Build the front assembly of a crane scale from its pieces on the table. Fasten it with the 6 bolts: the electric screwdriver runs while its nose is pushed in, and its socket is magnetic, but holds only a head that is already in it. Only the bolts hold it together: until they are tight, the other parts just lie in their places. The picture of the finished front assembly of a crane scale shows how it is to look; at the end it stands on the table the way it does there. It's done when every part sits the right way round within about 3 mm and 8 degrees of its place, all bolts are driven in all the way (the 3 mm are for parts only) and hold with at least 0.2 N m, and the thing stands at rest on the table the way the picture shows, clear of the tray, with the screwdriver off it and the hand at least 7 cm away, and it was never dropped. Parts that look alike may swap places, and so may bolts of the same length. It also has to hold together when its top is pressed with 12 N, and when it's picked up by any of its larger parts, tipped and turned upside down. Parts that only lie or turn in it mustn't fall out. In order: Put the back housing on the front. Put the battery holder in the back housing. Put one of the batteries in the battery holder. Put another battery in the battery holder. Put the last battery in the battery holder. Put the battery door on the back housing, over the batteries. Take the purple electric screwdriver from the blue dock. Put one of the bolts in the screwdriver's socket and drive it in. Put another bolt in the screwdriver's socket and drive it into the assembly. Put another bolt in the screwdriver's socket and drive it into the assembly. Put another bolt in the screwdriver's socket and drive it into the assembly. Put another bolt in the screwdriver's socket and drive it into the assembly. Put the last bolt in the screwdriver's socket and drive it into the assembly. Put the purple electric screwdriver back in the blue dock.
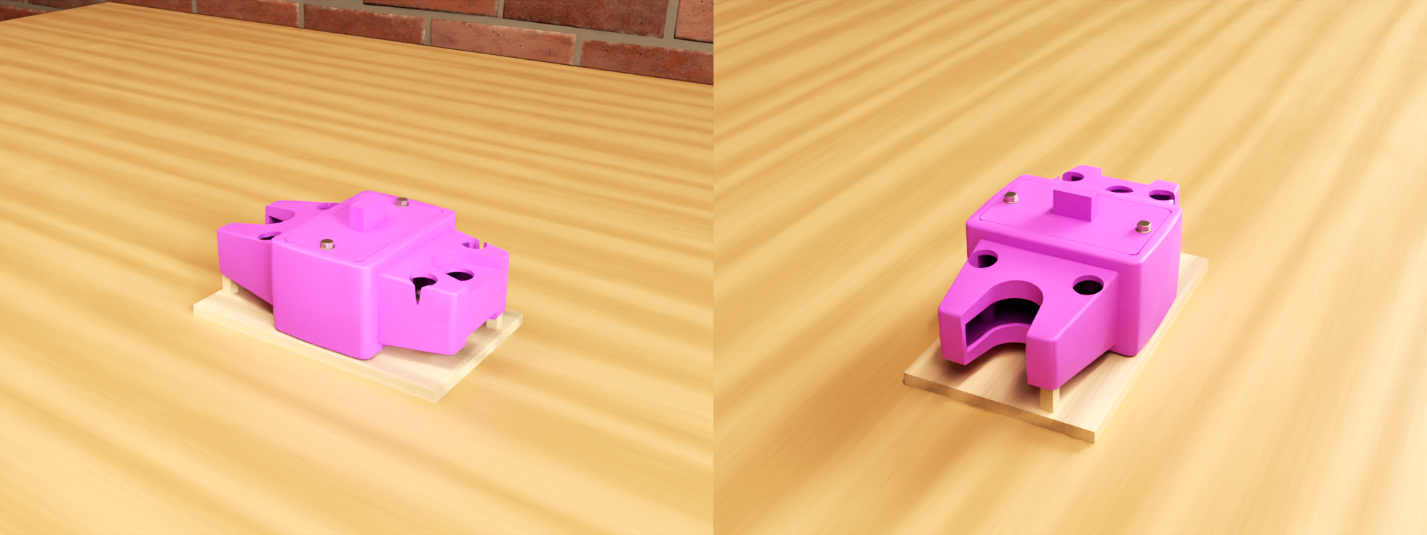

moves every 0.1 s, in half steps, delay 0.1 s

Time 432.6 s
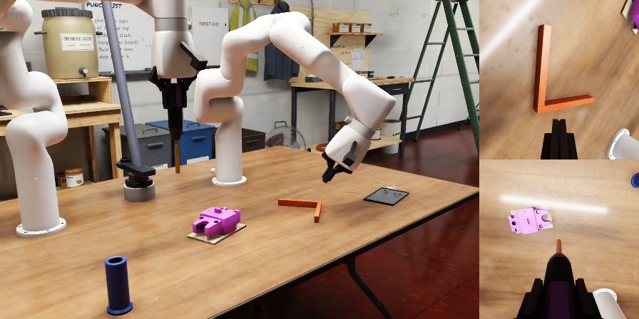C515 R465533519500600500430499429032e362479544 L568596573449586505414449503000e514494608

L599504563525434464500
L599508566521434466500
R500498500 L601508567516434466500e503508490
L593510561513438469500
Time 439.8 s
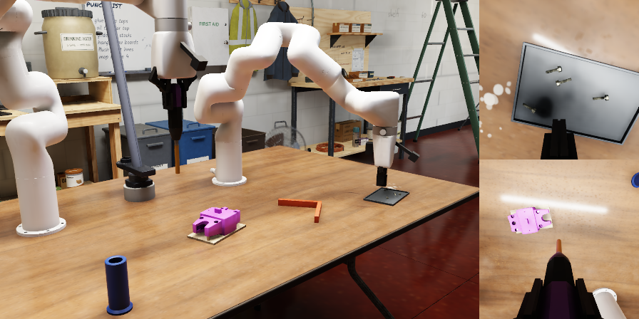C515 R465533519500600500430499429032e362479544 L618610605500600501459501409000e522504601

L500426487
L497416476e470474514
L493424471
L491444477
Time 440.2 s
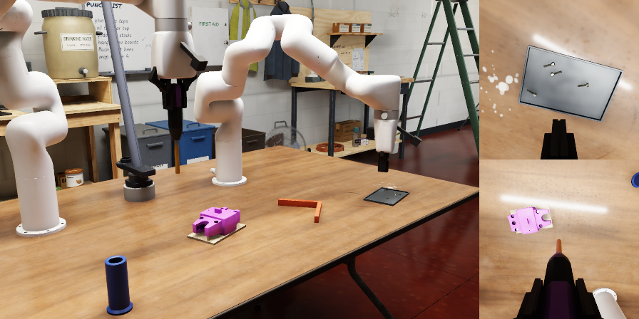C515 R465533519499600500430499429032e362479544 L618595602501600500459501409000e518499604

L493470486
L498488493
hold
hold
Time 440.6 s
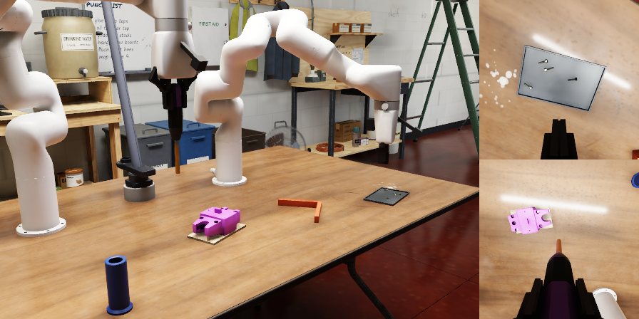C515 R465533519500600500430499429032e362479544 L617590600500600501459501409000e515497605

hold
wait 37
L501496496500510500500
L502492494500526500500
L506504490500550500500
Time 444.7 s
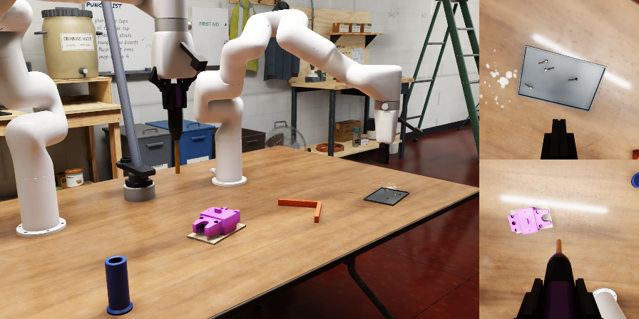C515 R465533519500600500430499429032e362479544 L617590600500600501457501410000e515497605

L509528489500568500514e519506503
L507544485499578502509
L509544487500582500500
L509542492500582500500
